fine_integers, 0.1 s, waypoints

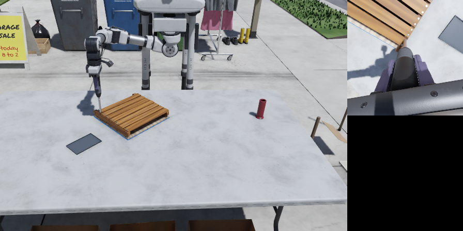R 634 -400 983, 0 0 -100, 100 -4 0, 34. Base. Camera 2082 -106 1727, -84 7 -54, 6 100 2
63442,-40044,98348,-22673,-21741,101,3382,0,0,0

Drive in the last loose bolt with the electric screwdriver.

62805,-40605,99548,-22636,-21771,94,2041,4,-20,0
